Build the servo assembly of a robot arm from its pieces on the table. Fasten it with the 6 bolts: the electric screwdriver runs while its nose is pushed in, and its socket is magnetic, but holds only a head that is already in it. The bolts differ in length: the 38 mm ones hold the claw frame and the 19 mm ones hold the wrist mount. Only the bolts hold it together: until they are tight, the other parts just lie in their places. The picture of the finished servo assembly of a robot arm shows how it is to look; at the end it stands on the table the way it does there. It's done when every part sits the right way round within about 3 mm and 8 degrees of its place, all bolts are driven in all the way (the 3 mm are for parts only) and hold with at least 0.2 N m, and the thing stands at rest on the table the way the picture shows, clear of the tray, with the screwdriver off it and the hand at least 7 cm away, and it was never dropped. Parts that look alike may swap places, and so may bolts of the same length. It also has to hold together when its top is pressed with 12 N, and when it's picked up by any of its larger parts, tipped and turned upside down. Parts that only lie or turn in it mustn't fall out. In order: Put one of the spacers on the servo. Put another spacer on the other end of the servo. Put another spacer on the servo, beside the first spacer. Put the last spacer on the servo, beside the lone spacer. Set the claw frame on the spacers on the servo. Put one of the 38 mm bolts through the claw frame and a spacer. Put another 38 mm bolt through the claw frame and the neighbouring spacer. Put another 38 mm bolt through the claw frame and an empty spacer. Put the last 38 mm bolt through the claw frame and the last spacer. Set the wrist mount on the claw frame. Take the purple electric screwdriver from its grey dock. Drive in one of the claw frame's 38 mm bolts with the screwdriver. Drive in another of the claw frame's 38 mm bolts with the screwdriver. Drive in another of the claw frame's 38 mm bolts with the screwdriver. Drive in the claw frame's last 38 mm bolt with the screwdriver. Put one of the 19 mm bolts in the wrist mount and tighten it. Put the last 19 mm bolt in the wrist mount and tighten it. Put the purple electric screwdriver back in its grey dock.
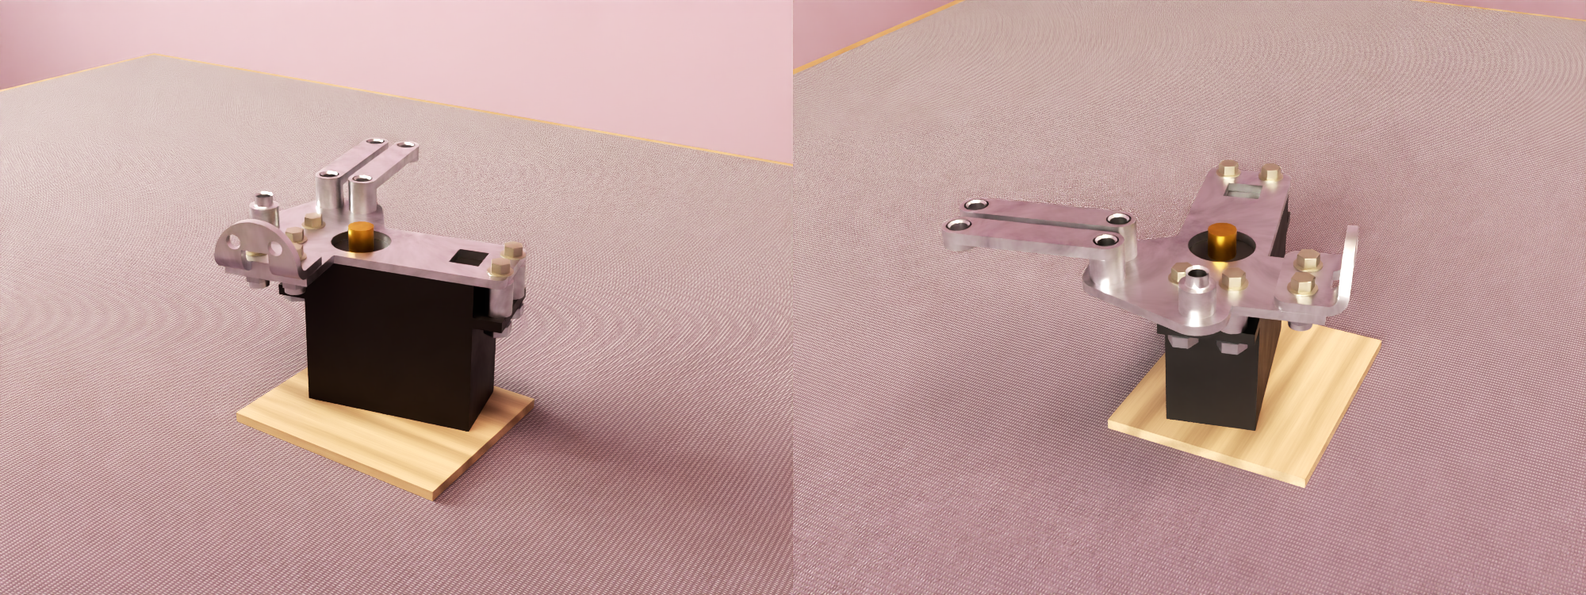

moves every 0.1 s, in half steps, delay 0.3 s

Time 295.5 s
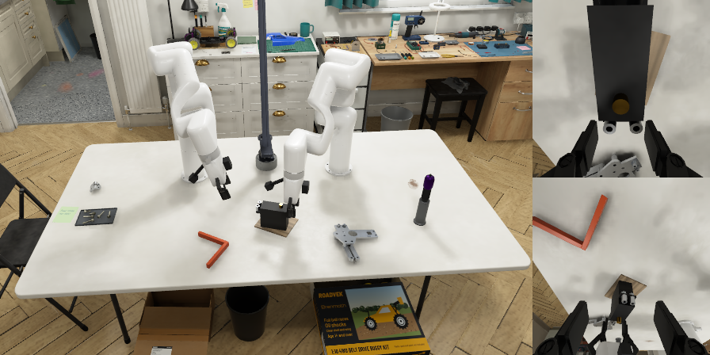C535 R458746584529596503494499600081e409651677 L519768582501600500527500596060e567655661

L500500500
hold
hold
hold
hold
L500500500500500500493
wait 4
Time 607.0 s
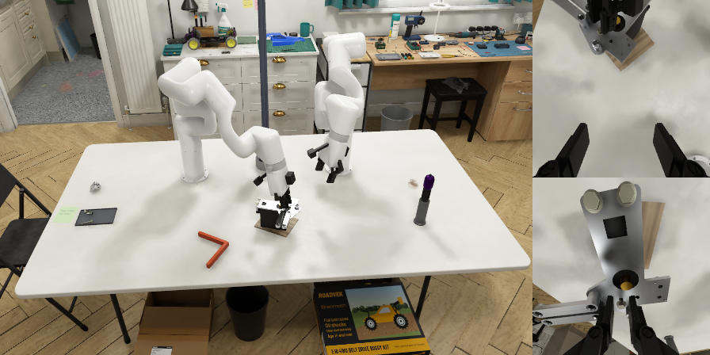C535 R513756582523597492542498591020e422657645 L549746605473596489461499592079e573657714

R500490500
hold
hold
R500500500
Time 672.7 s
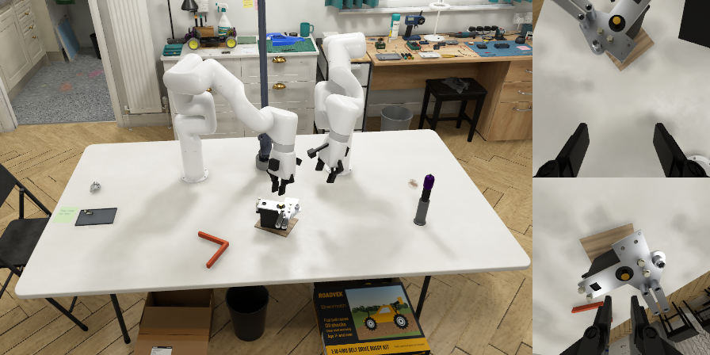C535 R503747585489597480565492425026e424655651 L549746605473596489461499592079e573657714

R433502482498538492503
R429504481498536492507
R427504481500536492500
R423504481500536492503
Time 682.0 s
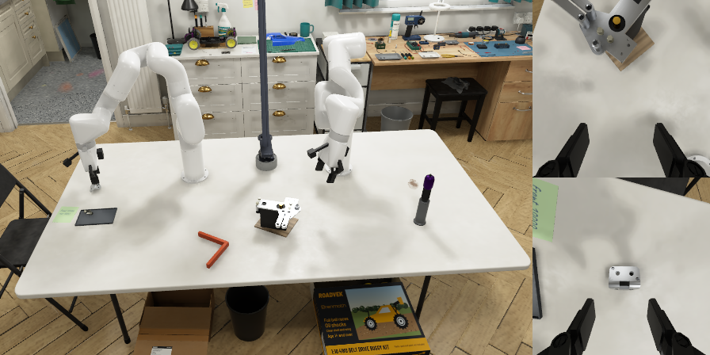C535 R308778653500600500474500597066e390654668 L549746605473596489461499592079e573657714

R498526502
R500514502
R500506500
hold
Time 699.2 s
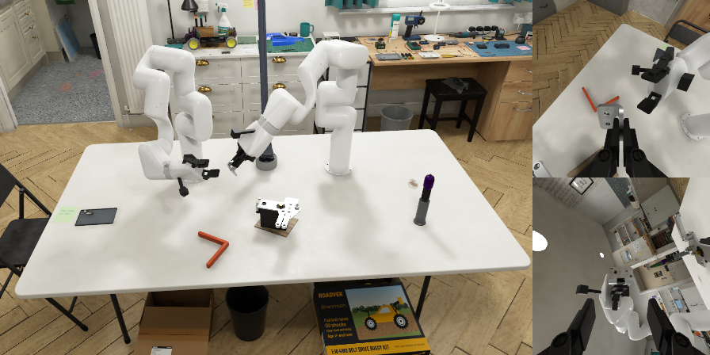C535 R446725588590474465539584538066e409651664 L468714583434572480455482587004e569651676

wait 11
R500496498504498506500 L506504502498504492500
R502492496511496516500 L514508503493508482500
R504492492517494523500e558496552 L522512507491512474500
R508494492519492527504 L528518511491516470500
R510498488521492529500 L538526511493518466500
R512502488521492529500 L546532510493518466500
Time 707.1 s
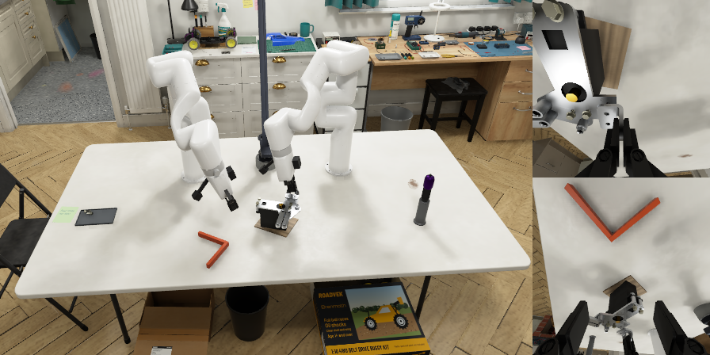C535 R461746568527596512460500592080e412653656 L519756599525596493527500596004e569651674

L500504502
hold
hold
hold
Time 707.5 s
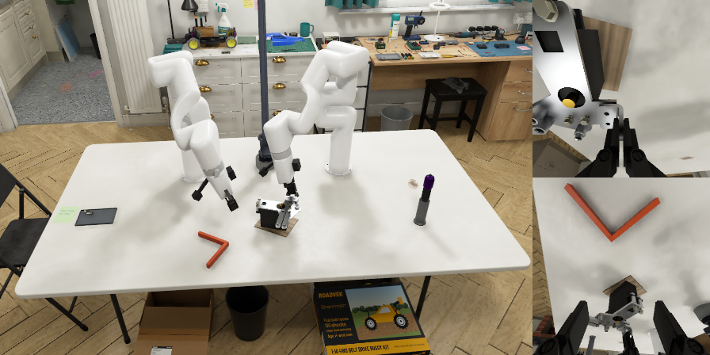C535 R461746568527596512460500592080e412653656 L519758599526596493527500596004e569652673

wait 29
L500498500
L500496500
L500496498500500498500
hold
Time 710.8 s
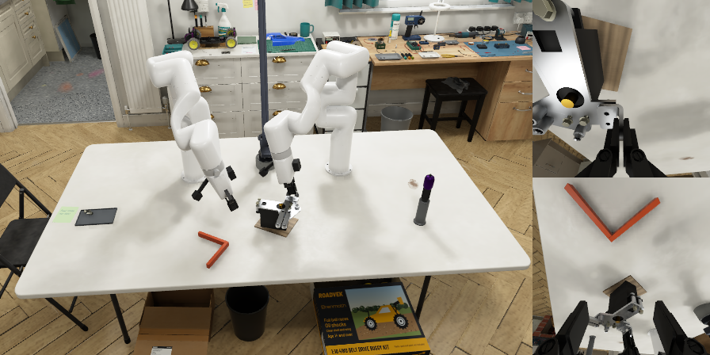C535 R461746568527596512460500592080e412653656 L519758599525596493527500596004e569652673

hold
hold
hold
hold
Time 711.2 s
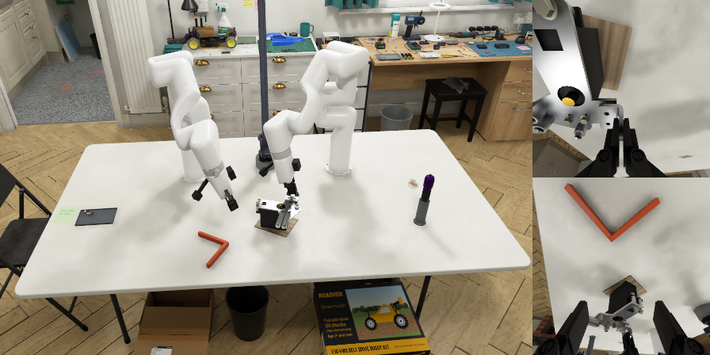C535 R461746568527596512460500592080e412653656 L519758599526596493527499596004e569652673

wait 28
L502502502
L502504502500500502500
L500504500
L500502498
hold
L500502500
hold
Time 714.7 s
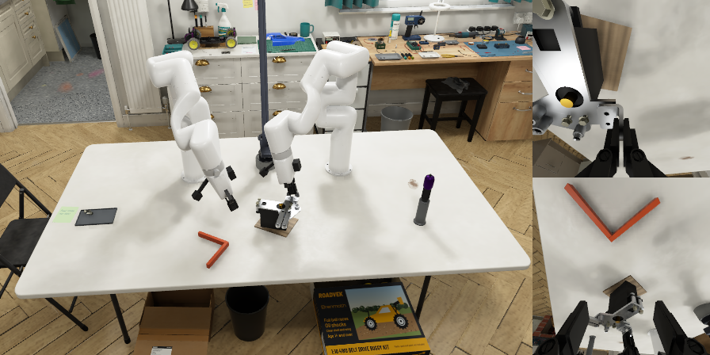C535 R461746568527596512460500592080e412653656 L519759599525596493527500596004e569652673

L498504500
L498504500
L500500500
hold
hold
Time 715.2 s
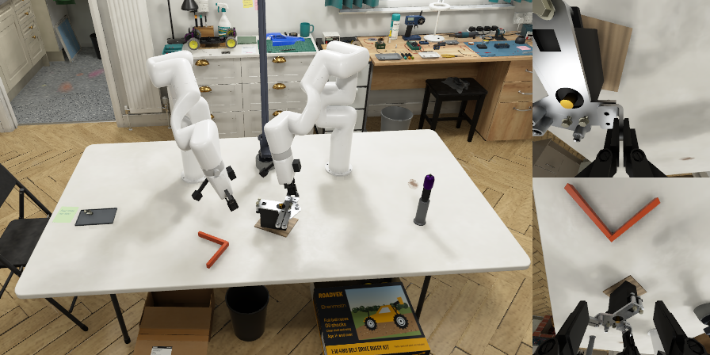C535 R461746568527596512460500592080e412653656 L519759599525596493527500596004e569652672

hold
hold
hold
hold
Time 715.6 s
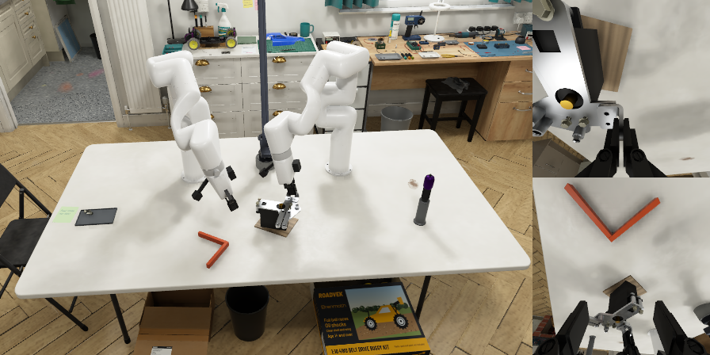C535 R461746568527596512460500592080e412653656 L519759599525596493527500596004e569652673

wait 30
L500500500500500500514
L498500500500500500508
hold
hold
hold
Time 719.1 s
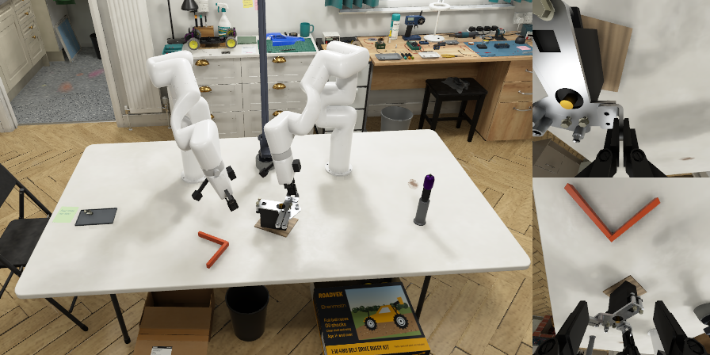C535 R461746568527596512460500592080e412653656 L519759599525596493527500596005e569652673

hold
L502498500
L502490498
L500482498
L498472498
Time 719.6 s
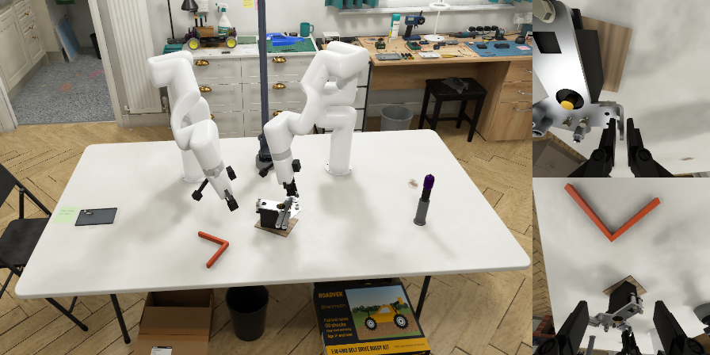C535 R461746568527596512460500592080e412653656 L519759599525596493527500596014e569652673

L498464500
L500460500
L502462502
L502478502
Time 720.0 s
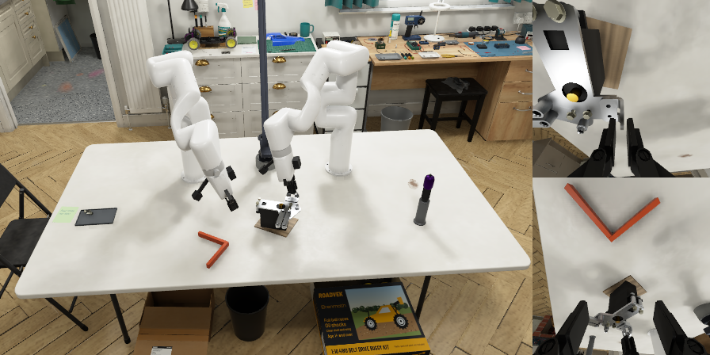C535 R461746568527596512460500592080e412653656 L519752599525596493527500596014e569651676

L500490500
hold
hold
hold
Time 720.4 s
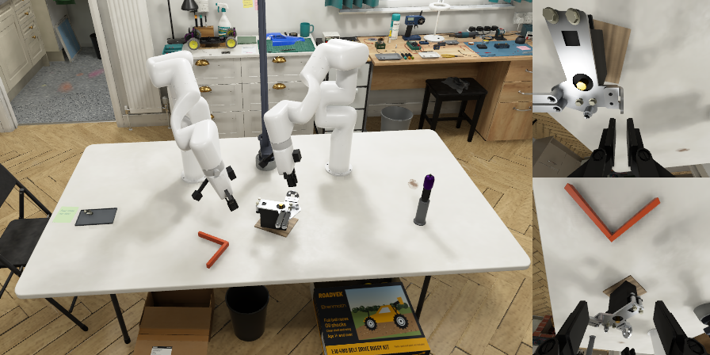C535 R461746568527596512460500592080e412653656 L519748599525596493527500596014e570651679

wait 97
L502500500500502500500
L510490500504510500500
L520476499506520502505
L534468497508528504500
L548472494510534504508
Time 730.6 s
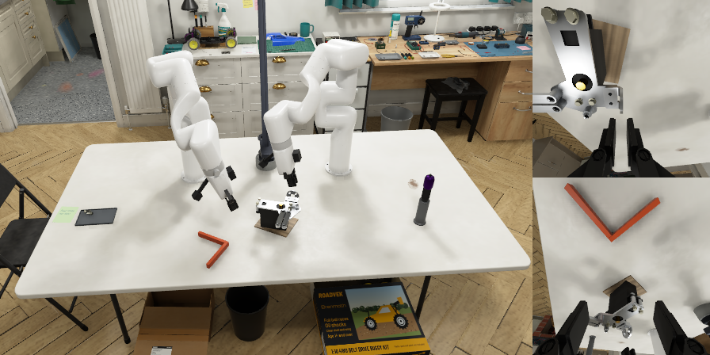C535 R461746568527596512460500592080e412653656 L519748599525596493529499596014e570651679

L566472492510536502500
L578466491510538502507
L586466495508536504500
L594472499508536504510
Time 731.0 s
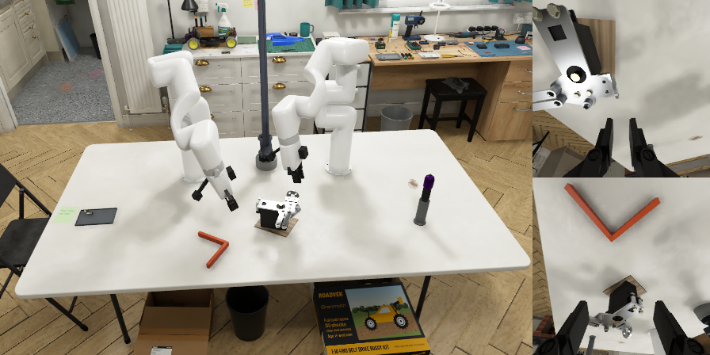C535 R461746568527596512460500592080e412653656 L530741598522597494552493585022e572651688

L600472494508534504500
L606474490508534502509
L604478488508532502500
L604478488506532502509
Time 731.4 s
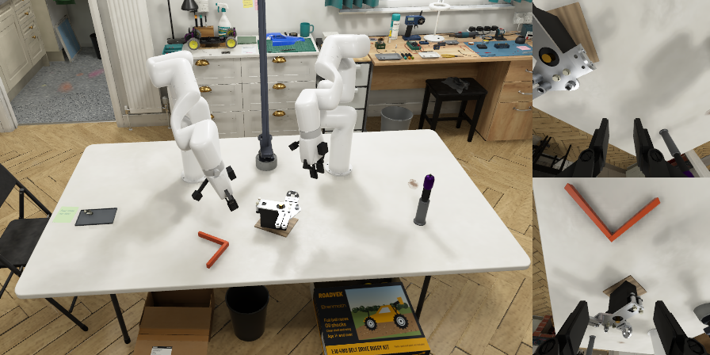C535 R461746568527596512460500592080e412653656 L547735597518598494571491570038e574652698

L604482488506530504500
L602480488506530504507
L604484490506530502500
L604482492504530502503
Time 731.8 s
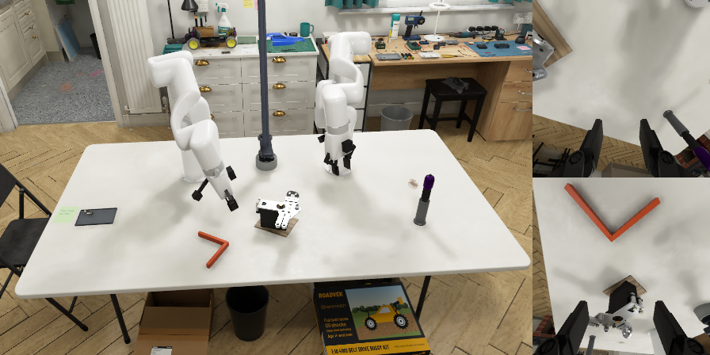C535 R461746568527596512460500592080e412653656 L570730595515599495586490551054e576653701

L602486494504530502500
L602488492504530504500
L604488492504530504500
L606490494504532504500
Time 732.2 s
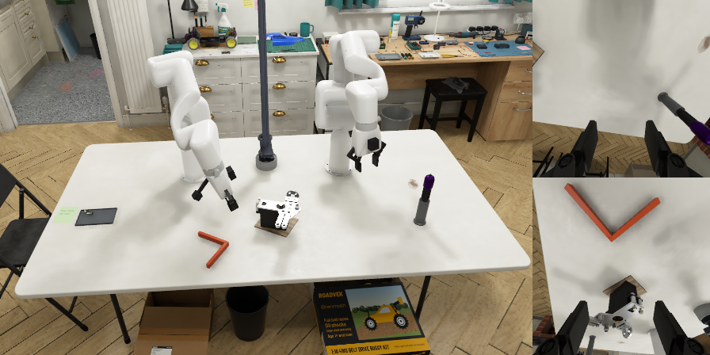C535 R461746568527596512460500592080e412653656 L595726593511599496596491527062e578652700

L602490496504534502500
L604492498504536504500
L598494496502538504500
L588500495502538504500
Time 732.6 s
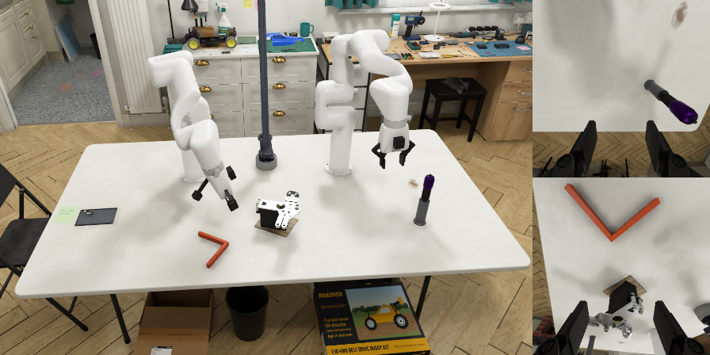C535 R461746568527596512460500592080e412653656 L614724591507600497600493506062e581651694

L576504491502538504500
L570508495502538504500
L552514496502534504500
L538518497502530504500
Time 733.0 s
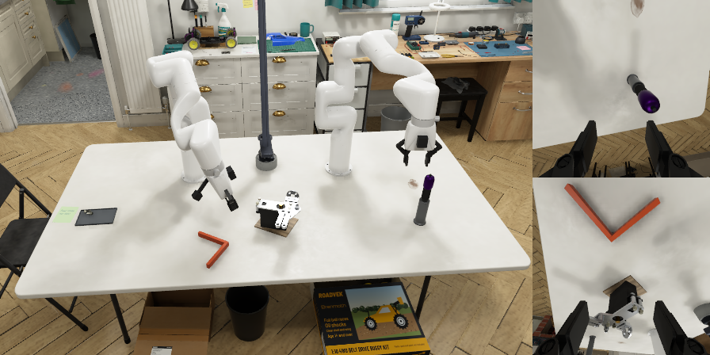C535 R461746568527596512460500592080e412653656 L634723590503600498597496478062e583651684

L518512497500518502500
hold
hold
L498500500500500500500
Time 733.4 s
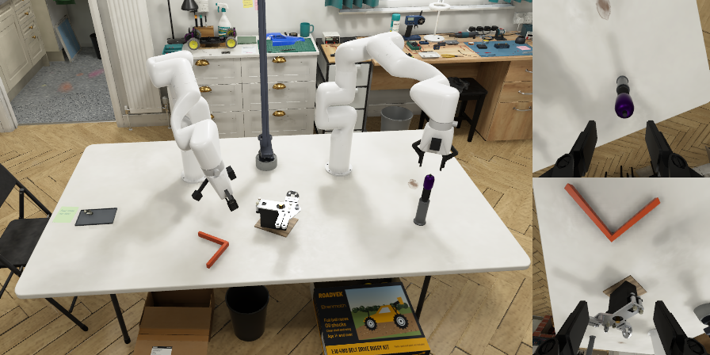C535 R461746568527596512460500592080e412653656 L645726590500600500589500455062e585651677

hold
hold
L500500500
hold
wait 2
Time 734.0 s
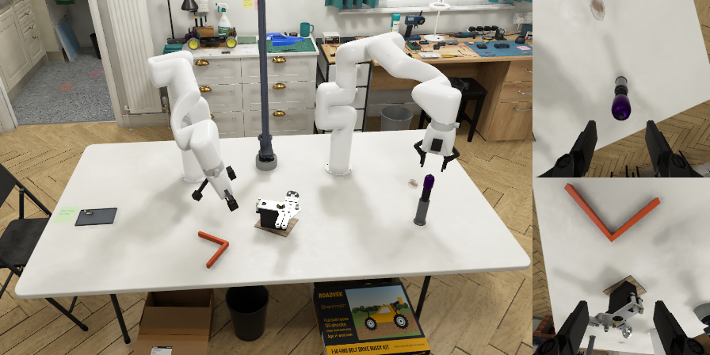C535 R461746568527596512460500592080e412653656 L645726590500600499589500454062e585651677

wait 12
L500506500
L498522498
L498540498
L498550498
L500552498
L500550498
L500548498
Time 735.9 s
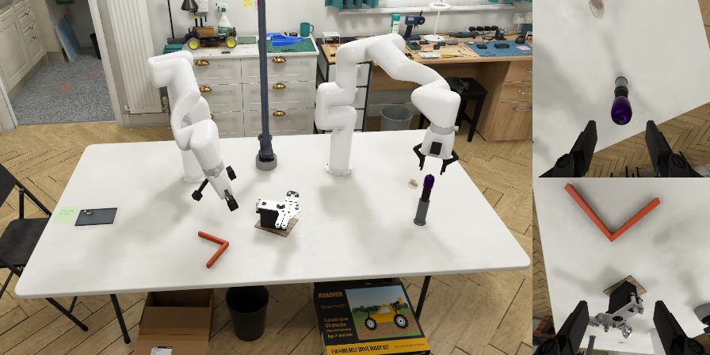C535 R461746568527596512460500592080e412653656 L645732589500600499589500454062e585651675

L502546500
L502540500
L502520500
hold
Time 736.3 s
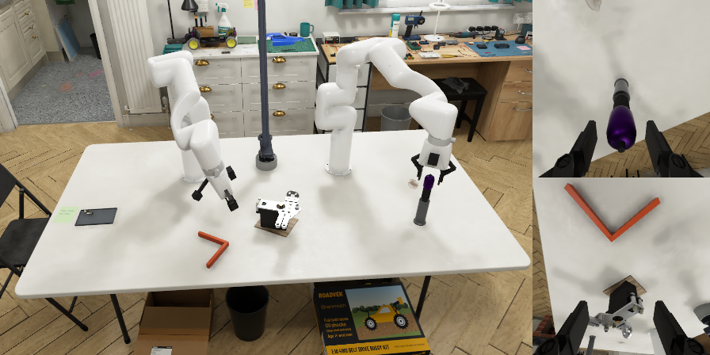C535 R461746568527596512460500592080e412653656 L645743589500600499589500454062e586652672

L500500500
hold
L500500500500500500460
L500500500500500500460
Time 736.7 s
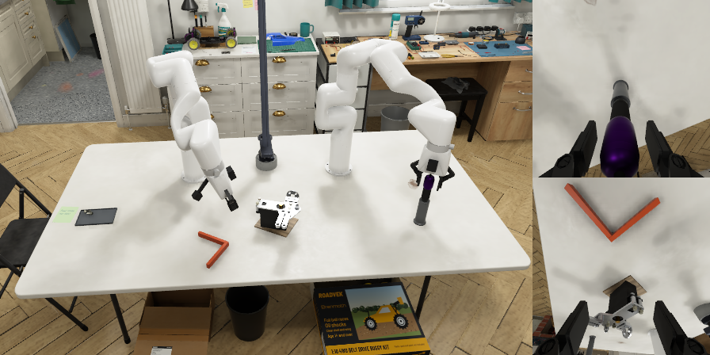C535 R461746568527596512460500592080e412653656 L645747589500600499589500454062e586652671

L500500500500500500460
L500500500500500500460
L500500500500500500460
L500500500500500500460
hold
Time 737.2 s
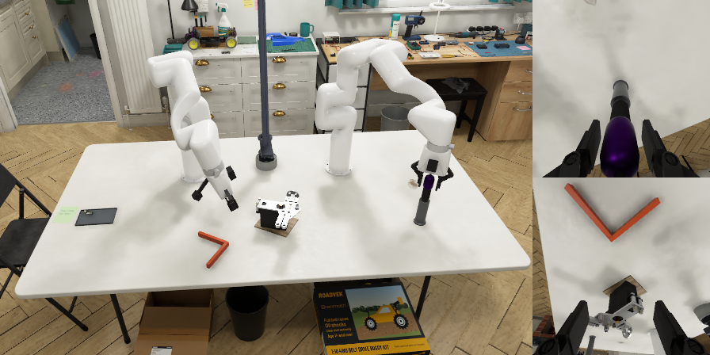C535 R461746568527596512460500592080e412653656 L645747589500600499589500454044e586652671

hold
hold
hold
hold
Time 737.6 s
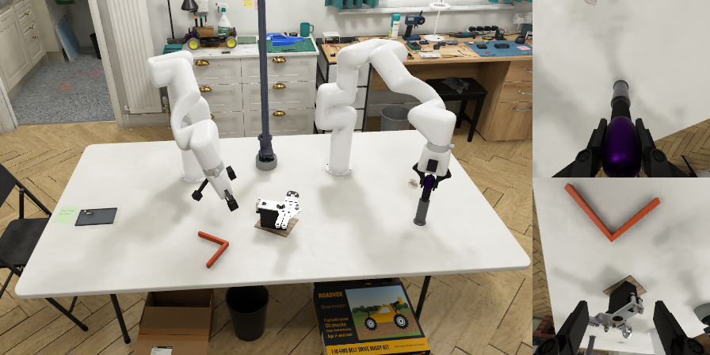C535 R461746568527596512460500592080e412653656 L645747589500600499589500454036e586652671

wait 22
L500498500
L498480500
L498454502
L498426500
L496416500
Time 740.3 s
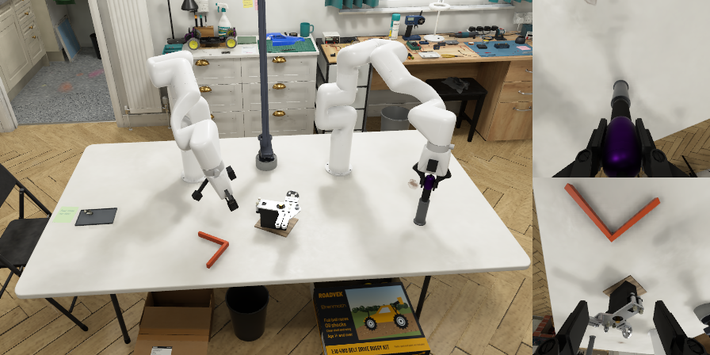C535 R461746568527596512460500592080e412653656 L645745589500600499589500454036e586652672

L498414500
L500414500
L500416502500504500500
L496422502500508500500
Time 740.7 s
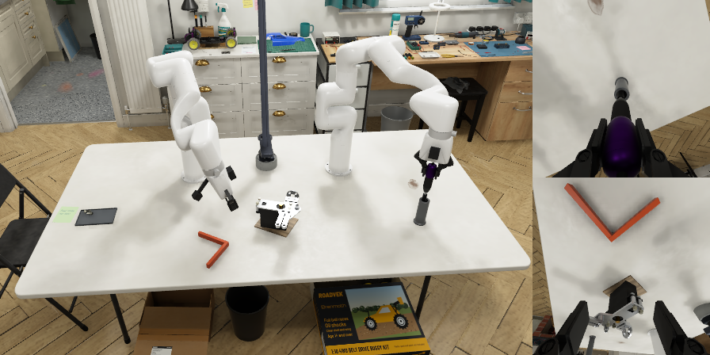C535 R461746568527596512460499592080e412653656 L645730589500600499589499454036e585651677

L486440501500518500500
L472462497502530500500
L462480499502538500500
L458484500500540500500
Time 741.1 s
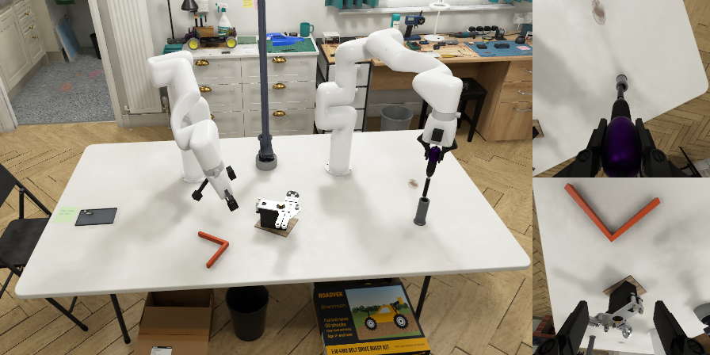C535 R461746568527596512460500592080e412653656 L643714590500600498586499449036e584651679

L452486500500538500500
L444488498500538502500
L434490500500540502500
L428490503500540500500
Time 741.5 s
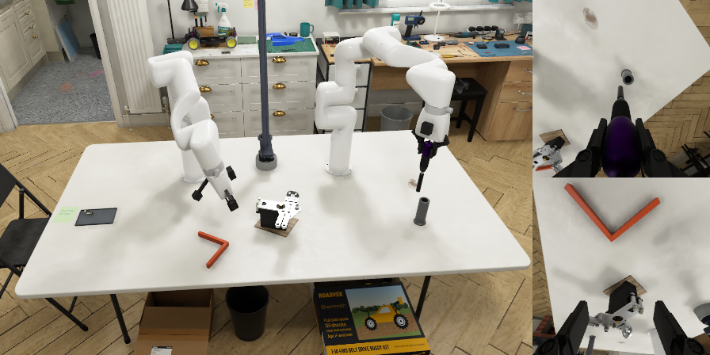C535 R461746568527596512460500592080e412653656 L634711589500600499568500426036e583651683

L420492503500538500500
L412490505500538500500
L406492505500538500500
L404492503500540500500
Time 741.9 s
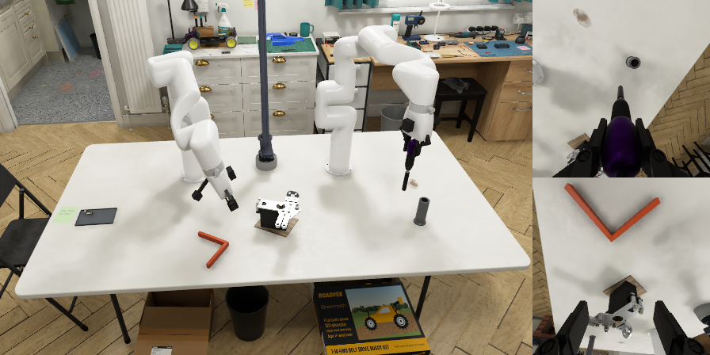C535 R461746568527596512460499592080e412653656 L617709590499600499540500408036e583651690

L400494504502540500500
L396492502500540500500
L392496502500538502500
L398496504500536502500
